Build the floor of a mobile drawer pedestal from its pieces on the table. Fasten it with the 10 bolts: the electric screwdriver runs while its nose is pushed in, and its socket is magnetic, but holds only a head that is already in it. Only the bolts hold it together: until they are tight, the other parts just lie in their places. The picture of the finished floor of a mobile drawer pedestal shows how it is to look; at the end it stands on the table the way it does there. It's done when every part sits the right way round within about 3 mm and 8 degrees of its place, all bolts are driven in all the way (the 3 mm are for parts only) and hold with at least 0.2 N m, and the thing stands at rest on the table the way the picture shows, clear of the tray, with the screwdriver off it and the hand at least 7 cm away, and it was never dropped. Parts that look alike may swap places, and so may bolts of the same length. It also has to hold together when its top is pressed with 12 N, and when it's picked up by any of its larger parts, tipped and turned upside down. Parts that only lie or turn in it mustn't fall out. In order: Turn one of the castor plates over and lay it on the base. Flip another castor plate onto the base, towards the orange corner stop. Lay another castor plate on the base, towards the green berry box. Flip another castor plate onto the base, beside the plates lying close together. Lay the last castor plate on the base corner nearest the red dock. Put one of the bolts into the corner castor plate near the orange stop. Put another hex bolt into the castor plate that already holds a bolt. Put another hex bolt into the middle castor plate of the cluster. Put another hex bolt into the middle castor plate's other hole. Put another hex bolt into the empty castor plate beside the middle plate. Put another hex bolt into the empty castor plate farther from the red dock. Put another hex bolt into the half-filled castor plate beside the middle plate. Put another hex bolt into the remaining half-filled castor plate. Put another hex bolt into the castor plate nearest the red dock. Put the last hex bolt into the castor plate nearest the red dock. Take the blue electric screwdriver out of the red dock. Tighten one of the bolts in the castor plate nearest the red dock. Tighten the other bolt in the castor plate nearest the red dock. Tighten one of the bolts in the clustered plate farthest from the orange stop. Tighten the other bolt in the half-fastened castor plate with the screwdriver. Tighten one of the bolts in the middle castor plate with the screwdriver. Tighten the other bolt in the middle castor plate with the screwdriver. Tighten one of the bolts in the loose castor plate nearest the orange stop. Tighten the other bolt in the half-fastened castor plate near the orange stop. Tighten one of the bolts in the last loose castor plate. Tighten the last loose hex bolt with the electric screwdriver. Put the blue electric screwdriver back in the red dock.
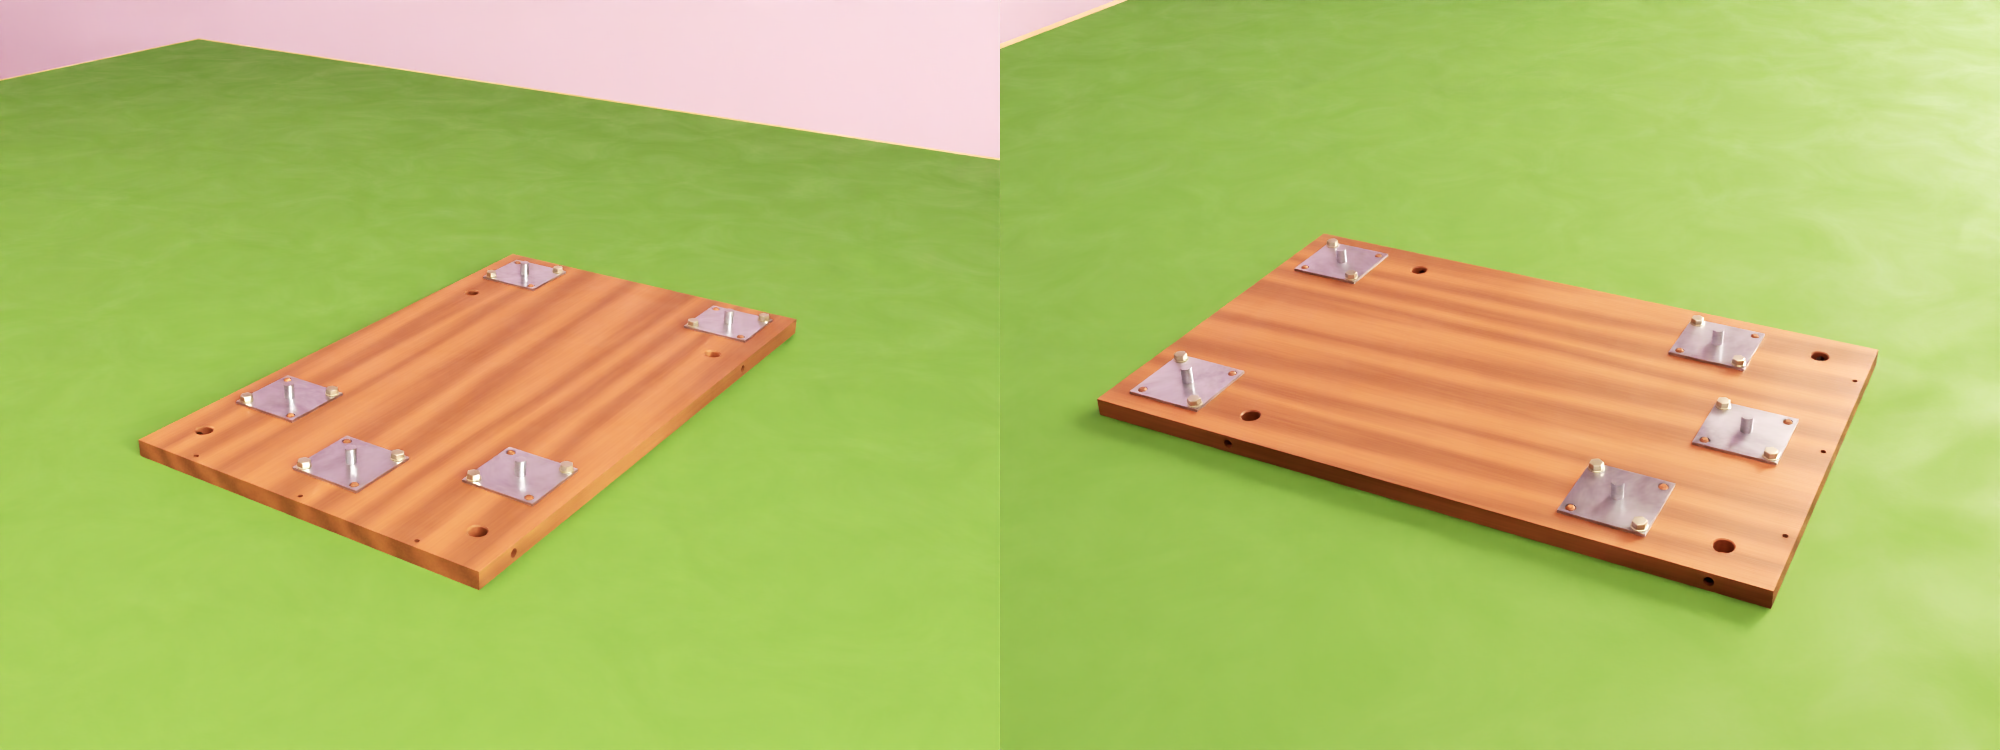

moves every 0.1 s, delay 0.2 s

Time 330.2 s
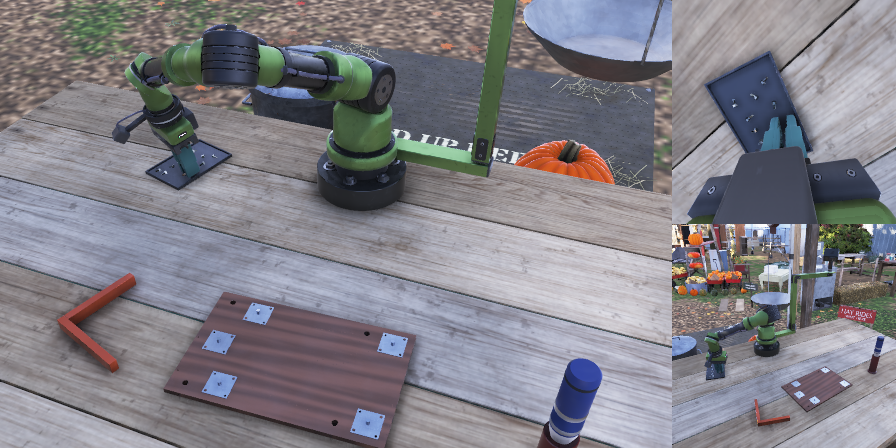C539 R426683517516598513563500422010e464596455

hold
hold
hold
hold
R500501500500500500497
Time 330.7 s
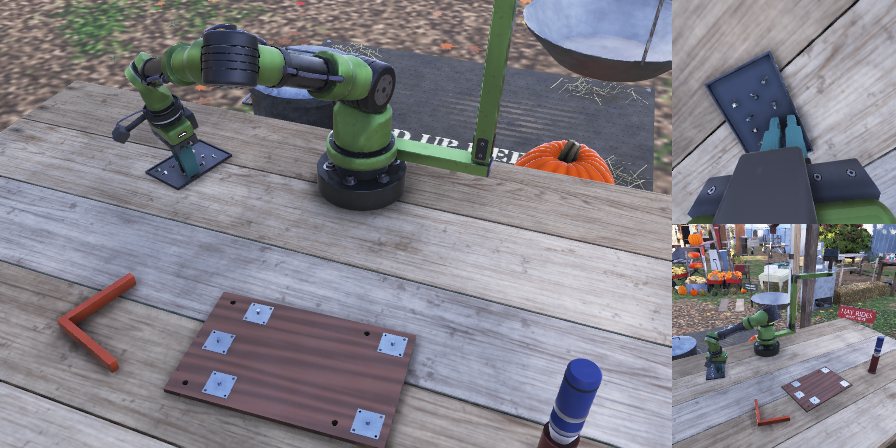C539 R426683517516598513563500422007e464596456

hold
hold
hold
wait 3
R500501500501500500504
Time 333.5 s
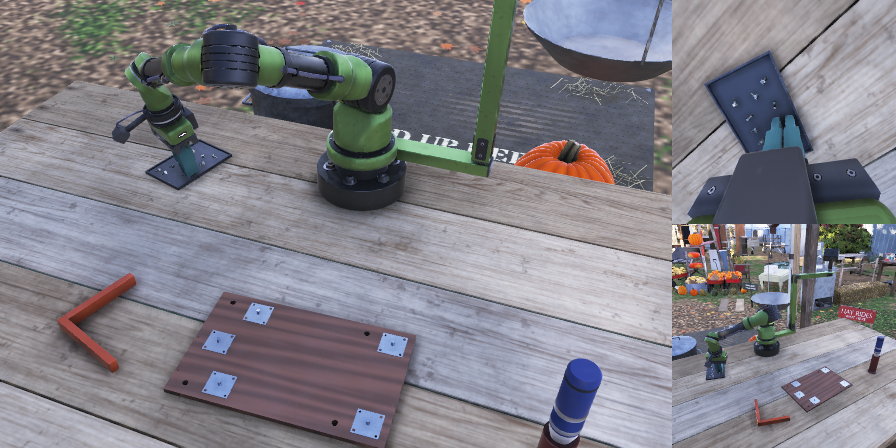C539 R426683517516598513563500422007e464596455

hold
hold
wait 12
R500497500
R501492499500499500500
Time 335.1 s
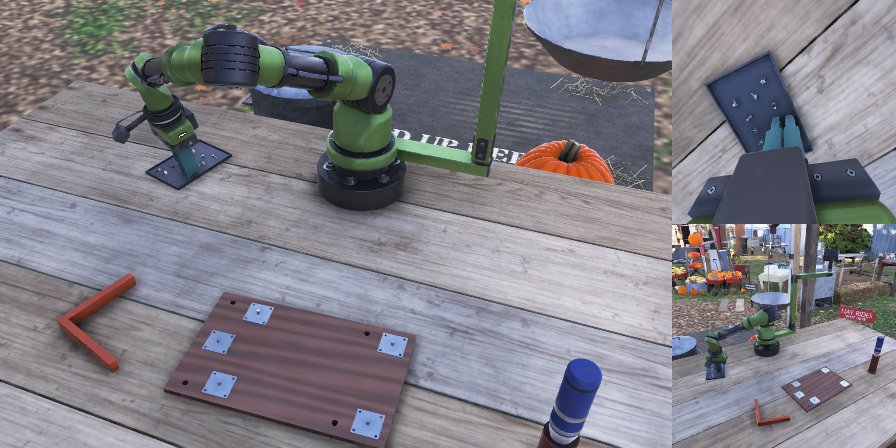C539 R426683517516598513563500422006e464596455

R503483493500495500500
R505477485500489500500
R509483474500479499500
R511495463500471499500
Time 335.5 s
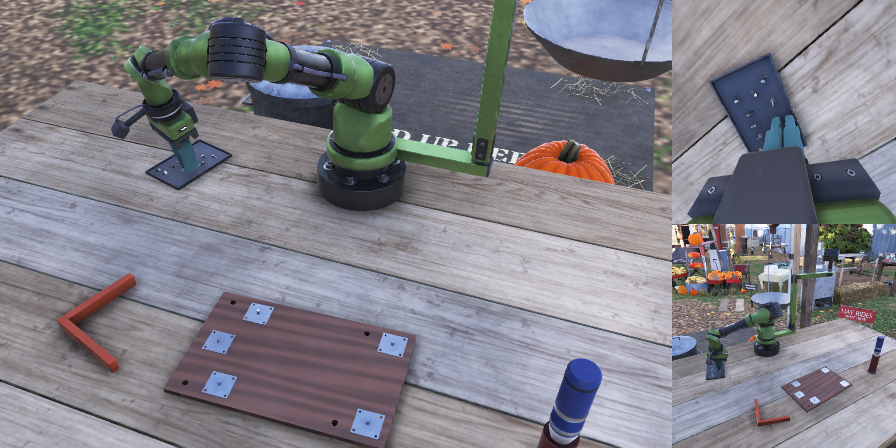C539 R427678515515598514567500425006e466593455

R512501456500467500500e545490482
R512501453500467500500
R512499452500467500500
R512499451500466500500
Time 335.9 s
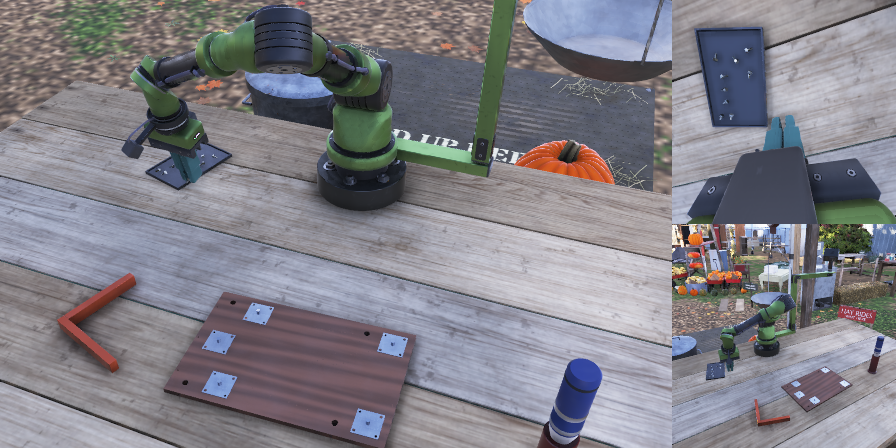C539 R432676499508598519591500460006e483586449

R512499451500466500500
R513500451500467499500
R512500452500467499500
R512500452500466500500
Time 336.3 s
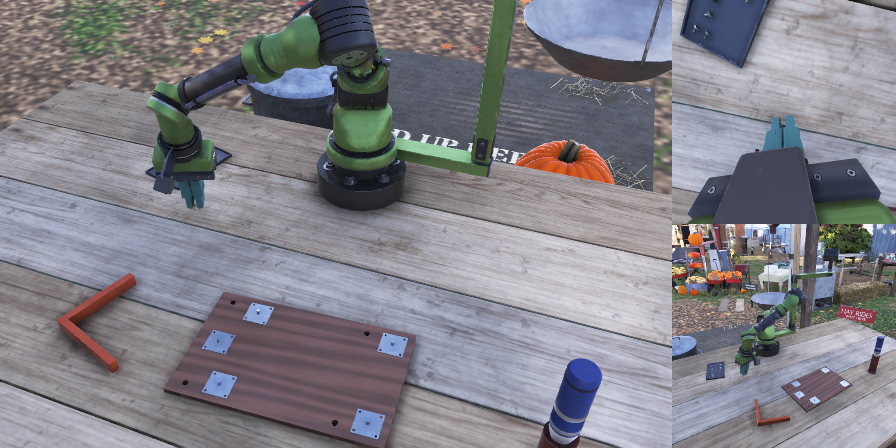C539 R437675478498598521600501508006e502582447

R513501451499466500500
R513501449499467500500
R512500449500467500500
R513498450500467500500
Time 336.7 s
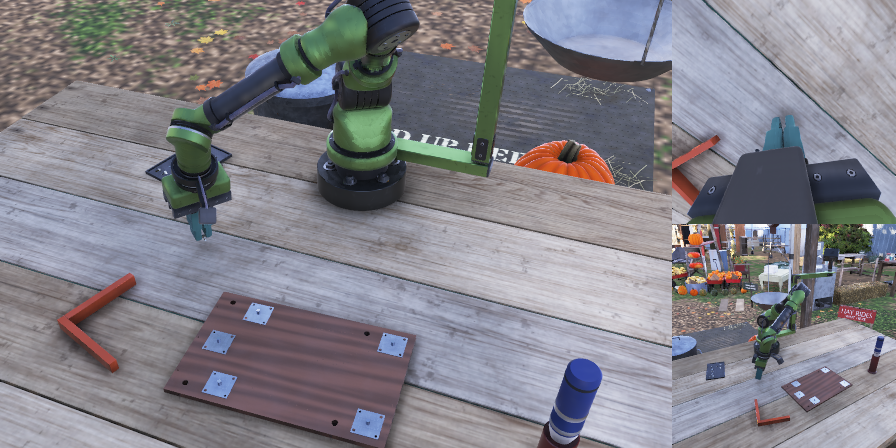C539 R442676457488598517583500555006e514578449

R514498452500468499500
R514500455500470499500
R510506466499477500500
R506512478499485500500
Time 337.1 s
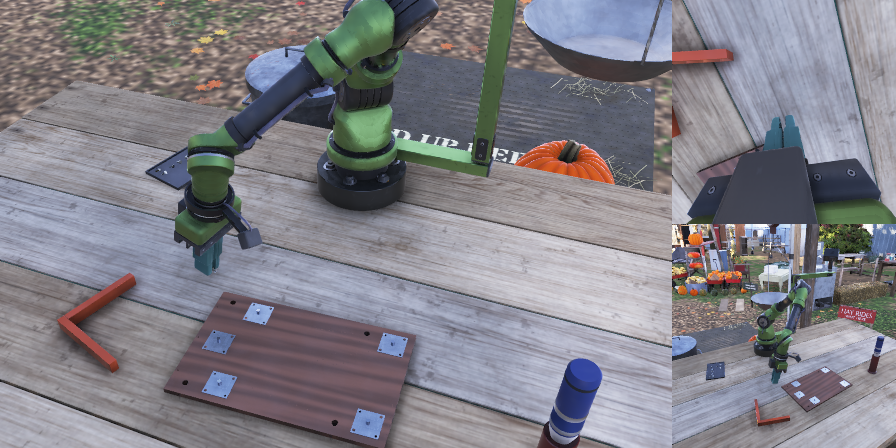C539 R448675436482598511548499588006e520576452

R503513490500492500500
R501511497
R501507500
hold
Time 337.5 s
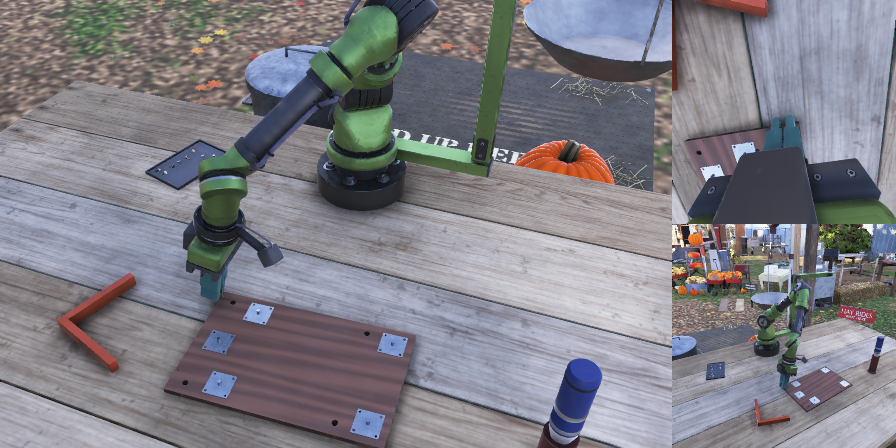C539 R451679428480598507530500596006e520577451

R500500501
hold
hold
hold
hold
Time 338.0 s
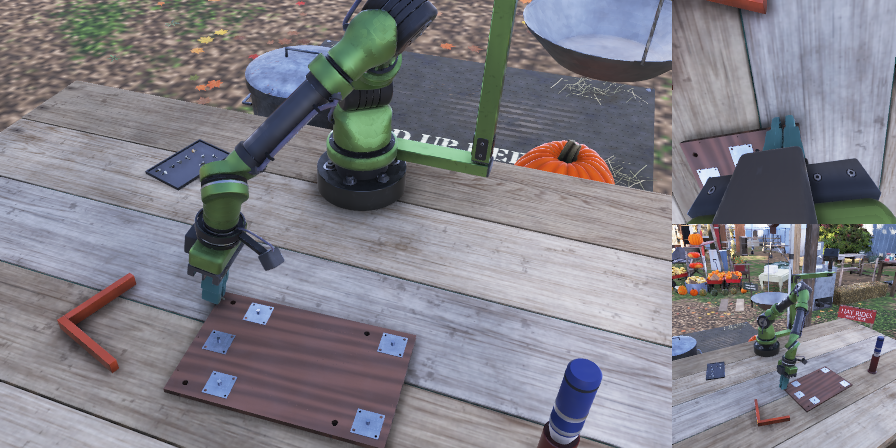C539 R451681428480598507530500595006e519578450

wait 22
R500501500
R500503500500499500500
R500505500
R499504500
R499503500499500500511
hold
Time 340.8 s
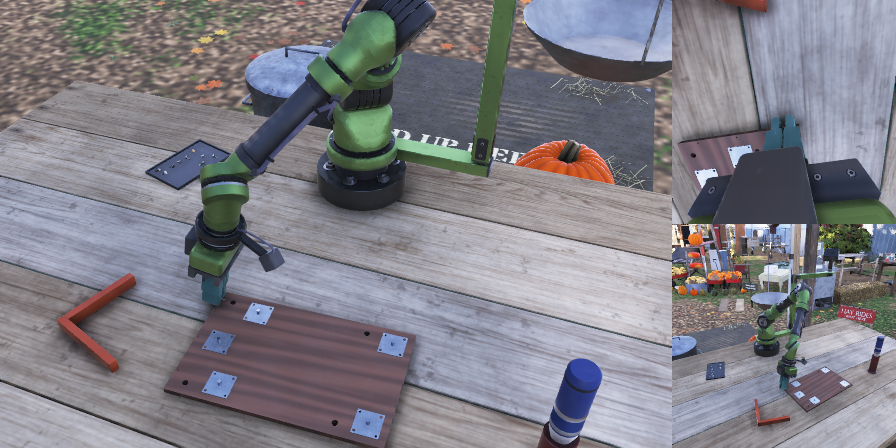C539 R451682428480598506529500596006e519578450

R500502500500500500500
hold
hold
hold
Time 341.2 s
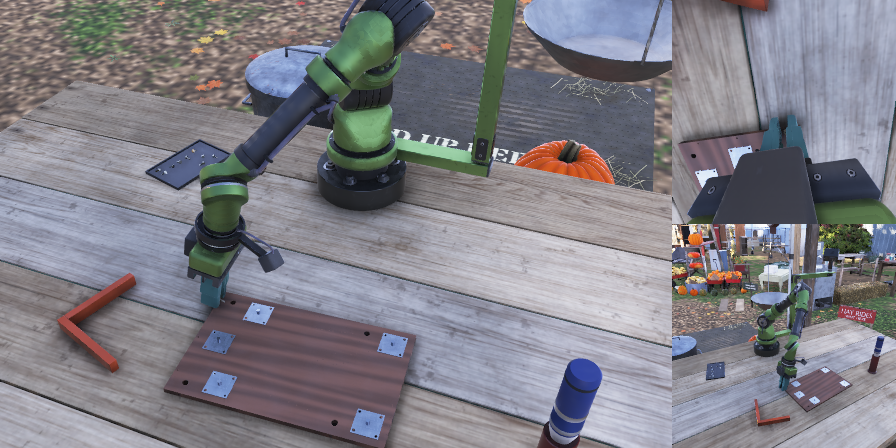C539 R450682428480598505529501596017e518578450

R500501502500500499500
R500498502499500497500
R500498501498500491500
R500500500495500483500
R500501500493501477500e456497504
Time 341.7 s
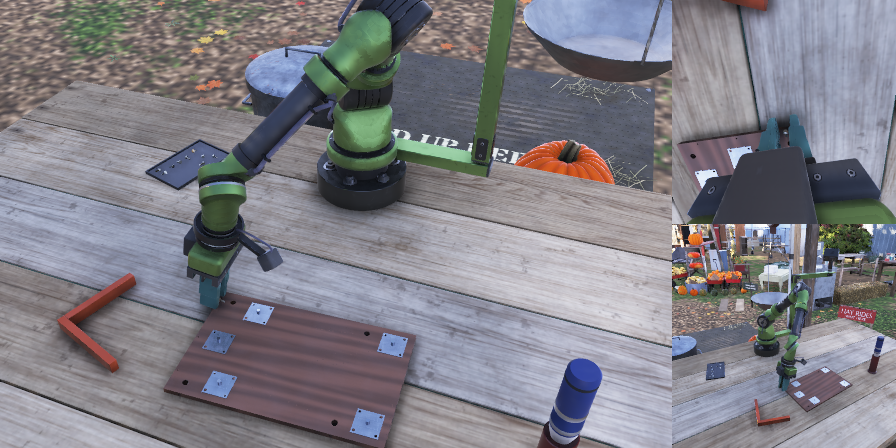C539 R450682428482598505529500596017e517578450

R500501500492501474500
R500501500492501475500
R500502500493501478500
R500502500494501484500
